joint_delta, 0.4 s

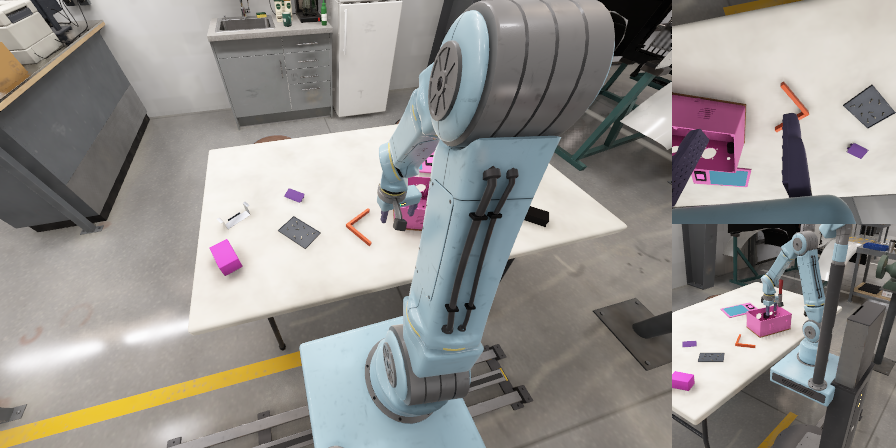R joints 8 14 -5 131 -9 41 -28, 405 -76 1046, 0 0 -100, -5 100 0, 72. Torso joints 583. Base. Camera 14 166 1564, 61 -16 -78, -25 -97 0

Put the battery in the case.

R378553536488507451643500 B500500500
